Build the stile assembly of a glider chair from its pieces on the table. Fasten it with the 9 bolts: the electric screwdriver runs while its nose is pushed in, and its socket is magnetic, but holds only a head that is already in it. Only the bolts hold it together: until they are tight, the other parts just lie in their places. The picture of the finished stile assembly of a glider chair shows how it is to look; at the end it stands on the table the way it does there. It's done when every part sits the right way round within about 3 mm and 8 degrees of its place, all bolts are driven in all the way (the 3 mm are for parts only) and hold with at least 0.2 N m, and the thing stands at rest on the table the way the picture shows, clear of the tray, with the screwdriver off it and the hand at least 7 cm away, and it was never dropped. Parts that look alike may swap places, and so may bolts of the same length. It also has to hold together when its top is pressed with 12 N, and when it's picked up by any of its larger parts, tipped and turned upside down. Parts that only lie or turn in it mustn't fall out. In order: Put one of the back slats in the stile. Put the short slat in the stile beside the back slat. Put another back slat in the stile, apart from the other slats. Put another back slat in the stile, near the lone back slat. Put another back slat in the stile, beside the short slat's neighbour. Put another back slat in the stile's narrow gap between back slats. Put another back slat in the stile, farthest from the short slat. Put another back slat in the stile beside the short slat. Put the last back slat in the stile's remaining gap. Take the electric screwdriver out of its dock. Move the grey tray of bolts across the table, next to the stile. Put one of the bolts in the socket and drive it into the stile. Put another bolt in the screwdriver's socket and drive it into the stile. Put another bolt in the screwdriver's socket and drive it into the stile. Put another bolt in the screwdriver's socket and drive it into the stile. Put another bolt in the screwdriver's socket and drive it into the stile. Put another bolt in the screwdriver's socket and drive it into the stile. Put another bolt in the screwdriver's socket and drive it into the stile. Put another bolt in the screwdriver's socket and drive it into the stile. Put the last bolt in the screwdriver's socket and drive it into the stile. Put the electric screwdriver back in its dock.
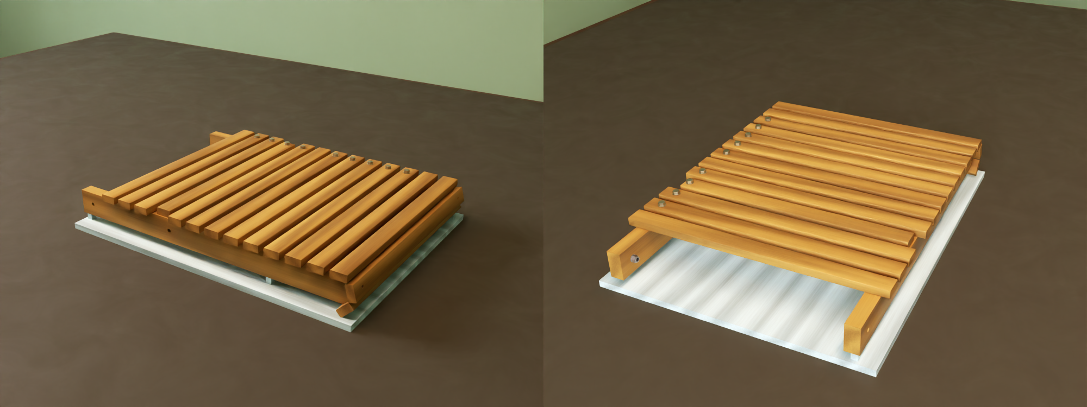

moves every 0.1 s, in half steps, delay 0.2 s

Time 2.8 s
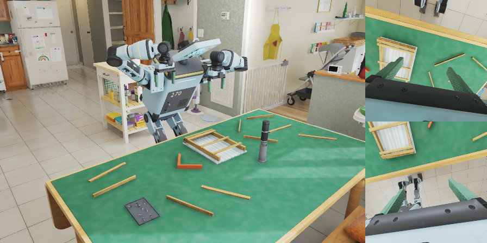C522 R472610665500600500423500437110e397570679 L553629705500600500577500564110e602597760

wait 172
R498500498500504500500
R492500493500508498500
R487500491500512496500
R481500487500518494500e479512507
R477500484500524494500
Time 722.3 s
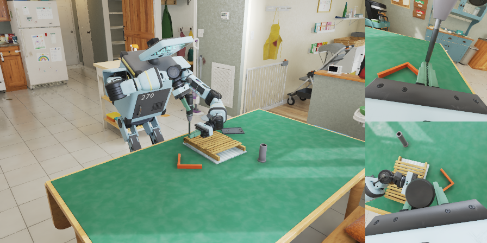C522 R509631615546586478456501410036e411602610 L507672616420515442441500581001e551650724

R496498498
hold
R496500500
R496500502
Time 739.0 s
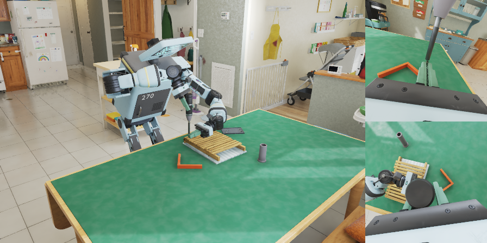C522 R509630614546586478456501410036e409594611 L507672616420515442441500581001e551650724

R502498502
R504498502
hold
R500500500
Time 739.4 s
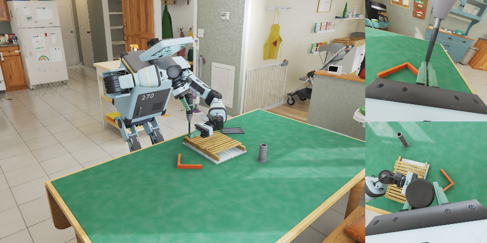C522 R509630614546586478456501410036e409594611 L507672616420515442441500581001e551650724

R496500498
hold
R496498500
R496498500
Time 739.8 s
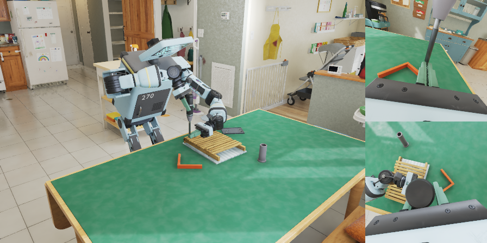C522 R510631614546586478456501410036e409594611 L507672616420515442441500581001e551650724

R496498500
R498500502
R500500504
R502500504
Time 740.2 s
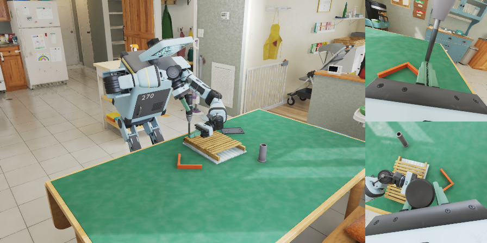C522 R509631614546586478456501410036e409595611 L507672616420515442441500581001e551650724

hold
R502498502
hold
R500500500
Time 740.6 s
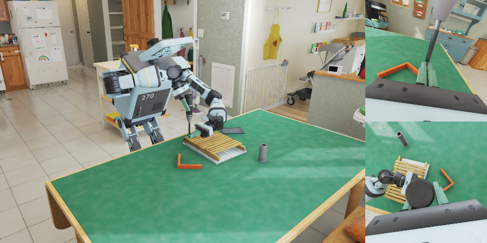C522 R509631615546586478456501410036e409595611 L507672616420515442441500581001e551650724

hold
hold
hold
R500498500
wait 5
Re519576489
Le500498500
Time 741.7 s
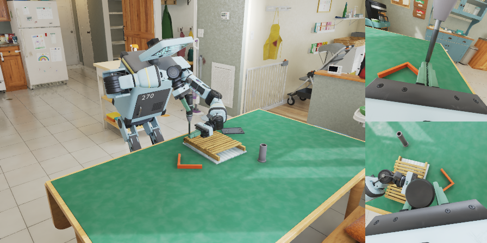C522 R509631614546586478456501410036e409595611 L507672616420515442441500581001e551650724

Re506532496
hold
R498510502
hold
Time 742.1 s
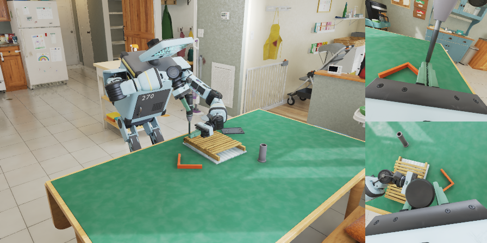C522 R509630614546586478456501410036e412604610 L507671615420515442441500581001e552650724

hold
hold
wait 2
R500498500498506500500
R500498500498514500500
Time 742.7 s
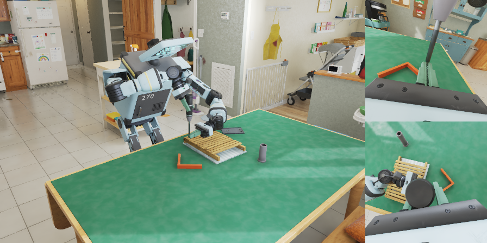C522 R509631614546586478456501410036e411604610 L507672616420515441441500581001e552650724

R500498498498522500500
R498498498500528500500
R498498496500534498500
R498498498498536500500
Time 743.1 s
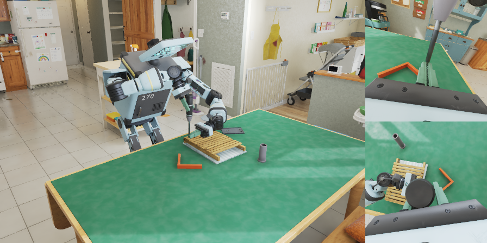C522 R509631614543586473445501416036e414603611 L507672616420515441441500581001e552650724

R500498498498536500500
R498498500498536500500
R498498498498538498500
R498498498498536498500
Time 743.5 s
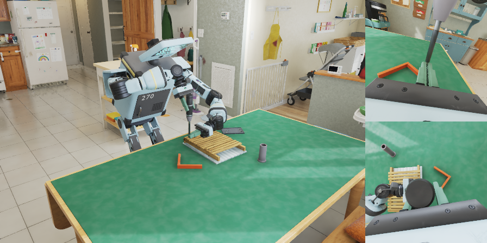C522 R509631614535586464428501431036e418601612 L507672616420515441441500581001e552650724

R498498498498536500500
R498498500498536500500
R498498500498536498500
R498498500498536498500e525484514
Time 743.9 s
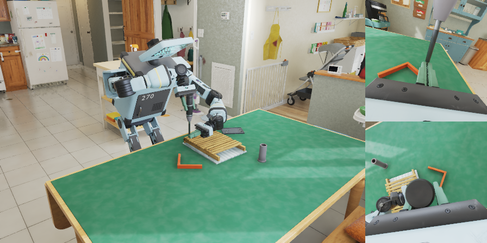C522 R508631613522586455410500457036e425599615 L507672616420515441441500581001e552650724

R498498500498536500500e525472518
R498498500498536500500e525468520
R498502500500538498500e523470520
R498498500498536498500e522468522
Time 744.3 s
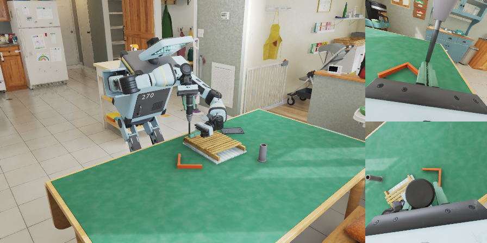C522 R508630613511586450402500479036e429595618 L507671615420515441441500581001e551648723

R500494502498532498500e520468524
R498500502498528500500e518474521
R500496500498518498500
hold
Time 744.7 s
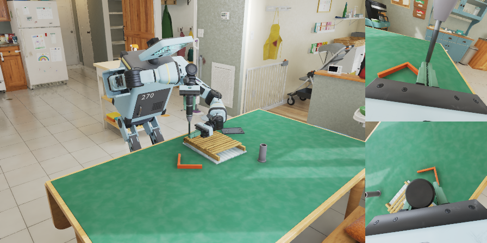C522 R507631614496586450400500509036e435588624 L507672616420515441441499581001e552650724

hold
hold
hold
hold
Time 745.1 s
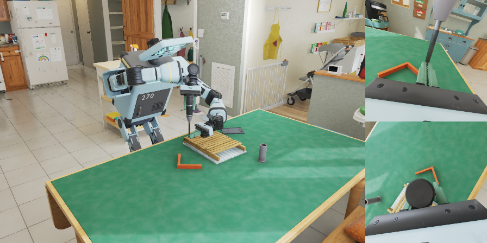C522 R507631614493586450401500514036e436587624 L507672616420515441441500581001e551649724

hold
R502498496e500490504
R504498496
R504498500e502484506
R502498504
R498498506
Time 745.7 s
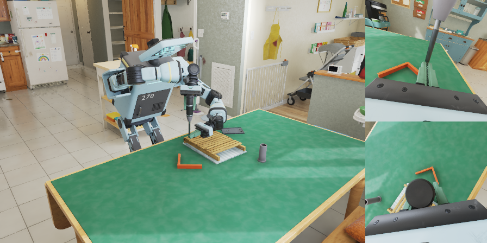C522 R508631613493586450401501514036e436585625 L507672616420515442441500581001e551649724

R496502506 L500502500
R494498502
R494496500
R496496498
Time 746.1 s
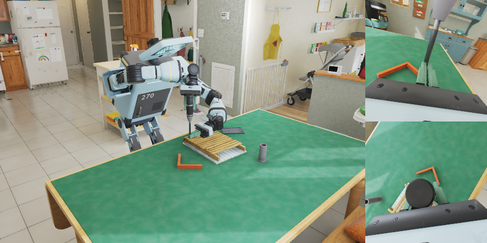C522 R507631614494586449401501514036e435585625 L507672616420515442441500581001e551649723

R500498496
R504498496
hold
R504498502 L500498502
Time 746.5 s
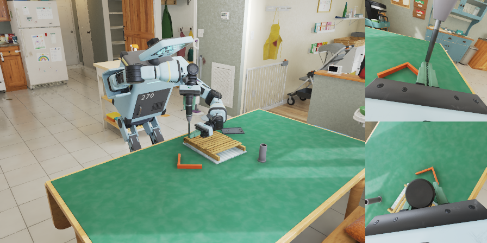C522 R507631613494586449401501514036e435585625 L507672616420515442441500581001e551649723

hold
R502498504 L500500500
R500498504
R498498504
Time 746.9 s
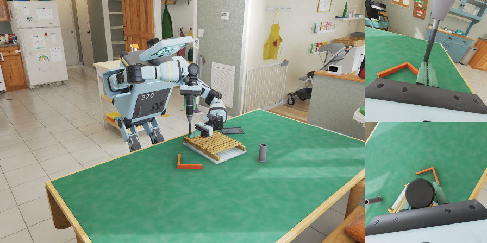C522 R507631613494586449401501514036e436585625 L507672616420515442441500581001e551649724

R496498502 L500498500
R496498500
hold
R500498500
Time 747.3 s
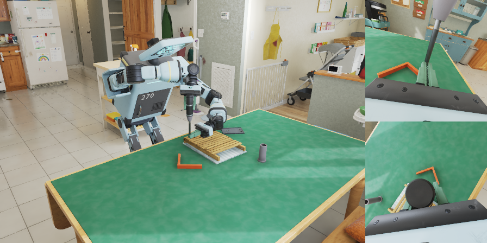C522 R507631614494586449401501514036e435585625 L507672616420515442441500581001e551649723

R502498500500498500500
R502500500500492500500
R502500500500484500500
R500500500500476500500
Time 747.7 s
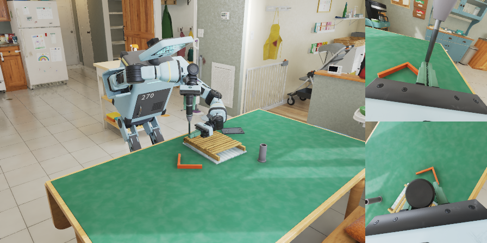C522 R507631613494586449401501513036e435585625 L507672616420515442441500581001e551649723

R500498500500470500500e475494488
R502498500500466500500
R502498500500464500500
R502500500500462500500
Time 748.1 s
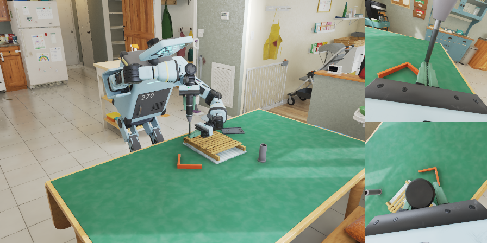C522 R507631613504586449400501494036e430584622 L507672616420515442441500581001e551649723

R502500500500462500500
R502500502500464500500
R502498502500464500500e473516482
R502498502500464500500
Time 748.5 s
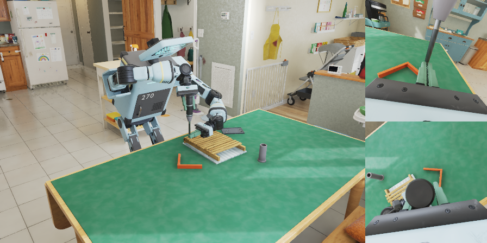C522 R508631613518586452406501466036e423585618 L507672616420515442441500581001e551649723

R502498500500464500500
R502500502500464500500
R502498502500464500500
R502500502500462500500
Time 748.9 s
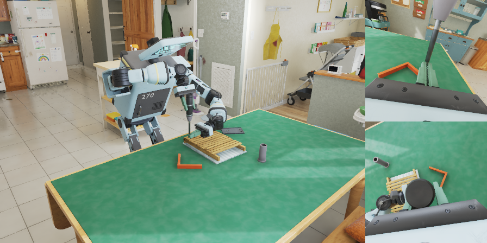C522 R508631614529586458417501445036e419588616 L507672616420515442441500581001e551649723

R502500502500464500500
R502498502500464500500
R500498502498464500500
R500498502498468500500
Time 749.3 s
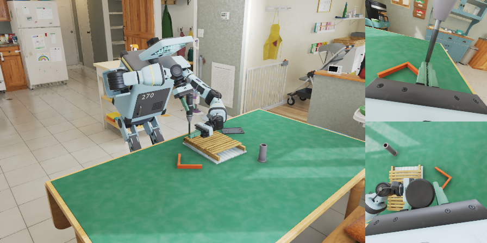C522 R509631614540586469437501422036e412591613 L507672616420515442441500581001e551649723

R500498500500476500500
R500498500500488500500
hold
hold
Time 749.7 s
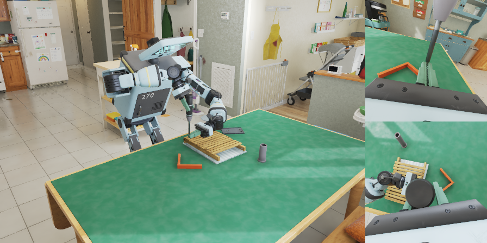C522 R509631614546586478454501411036e409593611 L507672616420515441441500581001e551649723

R500498500
hold
hold
R500496500
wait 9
R498496500
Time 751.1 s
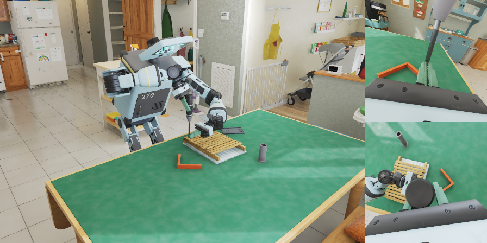C522 R509631614546586478456501410036e409593611 L507672616420515442441500581001e551649723

R498490502
R500482502
R502472502
R502460500 L502500502
R500452500 L507498509500500496500
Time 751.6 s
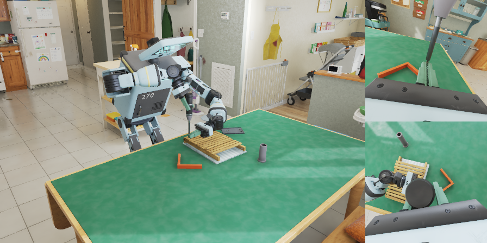C522 R509628614546586478456501410036e409592612 L507672616420515442441500581001e551649723

R498450502 L517494519503500490500
R500456502e501476508 L530486534505502482500
R500466500 L543480549506504474500
R498480500 L554474562508504467500
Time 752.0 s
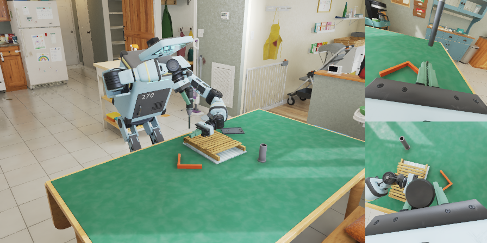C522 R509619614546586478456501410036e410587613 L510671618421520442441502581001e556645727

R500488500 L559474568511506463500
L565476571511508463500
L567480571511508465500
L567486573513508463500e530428552
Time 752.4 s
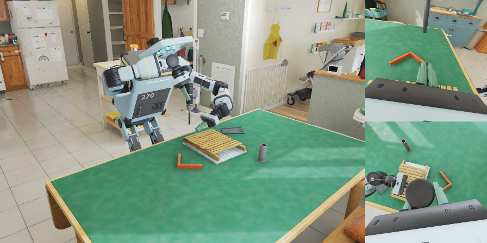C522 R509615614546586478456501410036e410586614 L520666630426539445444509582001e565634736

L567494577513508463500
L570504579513510463500
L575512578515512463500
L575514578515512463500e509458541
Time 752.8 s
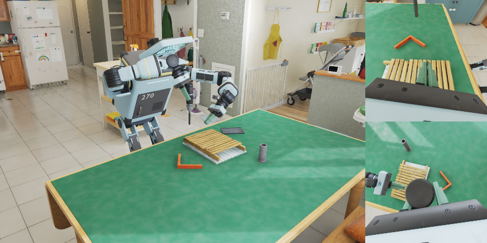C522 R509616614546586478456501410036e410586614 L534663646437562453452516586001e572619748

L574516580515512463500
L572522579517514463500
L571530577517514465500
L571542575516512467500
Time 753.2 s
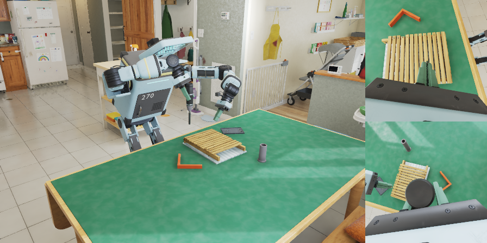C522 R509615614546586478456501410036e410586614 L552666665456583467466519592001e574610761

L567550575516512467500e502492530
L565554573518514469500
L563550567518514471500
L563552565518512471500
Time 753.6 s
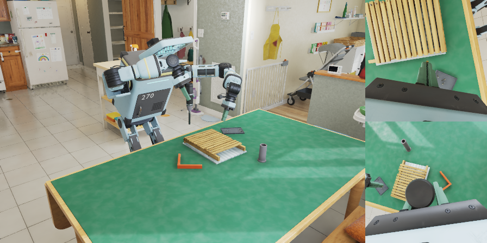C522 R509616614546586478456501410036e410587614 L566676682475595481479514597001e575609768

L562552561516512473500
L554554552514510479500e499506510
L541552537511508483500
L522548522507504488500
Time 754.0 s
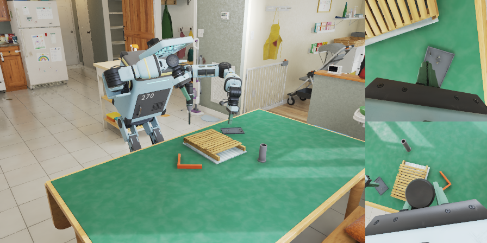C522 R509615614546586478456501410036e410586614 L580687696494600495490504599001e575610772

L509546513
L504530504
L500518502
hold
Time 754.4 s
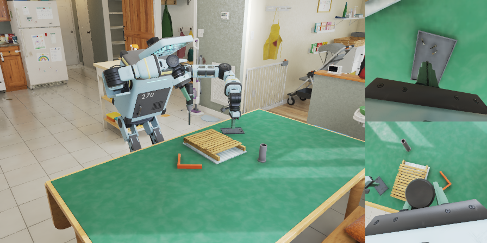C522 R509616614546586478455501410036e410586614 L584696700500600500493500600001e575613771

hold
hold
hold
hold
L500500500
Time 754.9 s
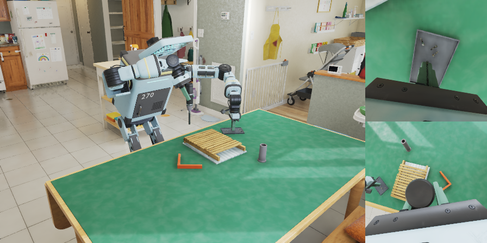C522 R509615614546586478456501410036e410586614 L584699700500600500493500600001e575614770

L500502500
L500504500
L500504500
L498504500
L498504500
L498504502
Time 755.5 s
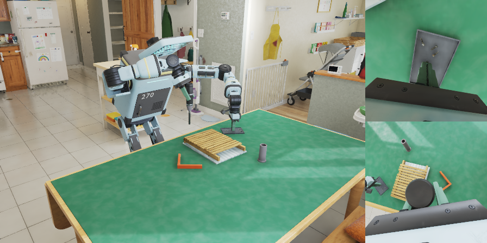C522 R509615614546586478456501410036e410586614 L584699700500600500493500600001e575614770

L500506502
L500506502
L500504500
L500502500500500500514
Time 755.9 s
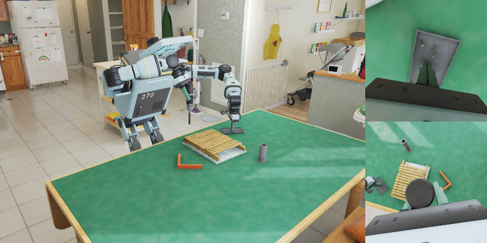C522 R509615614546586478456501410036e410586614 L584701700500600500493500600001e575614770

L500502500500500500509
hold
hold
hold
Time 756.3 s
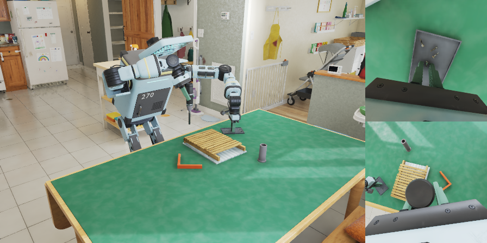C522 R509615614546586478456501410036e410586614 L584701700500600500493500600010e575615770

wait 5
L500498500
L500496500
L500492502
L500490502
L500490502
